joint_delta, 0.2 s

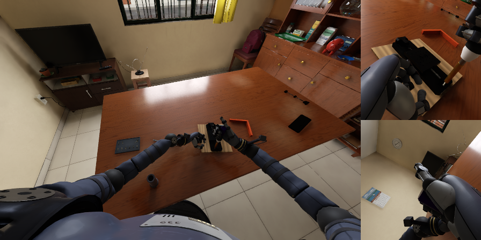R joints 23 41 -51 81 -8 53 149, 475 -90 211, -34 91 25, 94 33 6, 0, tips 64 97 78, 21 41 83, 5 38 79, -11 36 74, -28 42 73. L joints 20 14 -44 78 69 -32 14, 500 -75 37, -21 -79 -57, -97 26 0, 3, tips 17 -34 106, 18 -60 108, 6 -44 75, -10 -40 66, -21 -39 60. Torso joints 748. Base. Head 9 50. Camera 126 12 695, 63 10 -77, 16 -99 0

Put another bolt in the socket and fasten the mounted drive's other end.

R501499499495499504498500t500499502i500500493m500501493r500501495l500500498 L500500500500500500500499t500499500i500500499m500500500r500500500l500500500 B500500500 E500500
